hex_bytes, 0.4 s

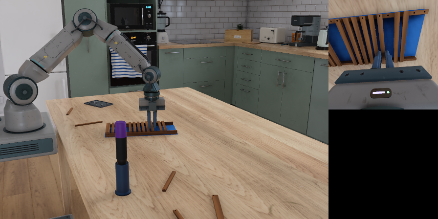R -55 477 1468, 0 100 0, 99 0 12, 11. Base. Camera 513, 0 27 96, 100 0 0

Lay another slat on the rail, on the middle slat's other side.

8008037FB800800800DD3800800800
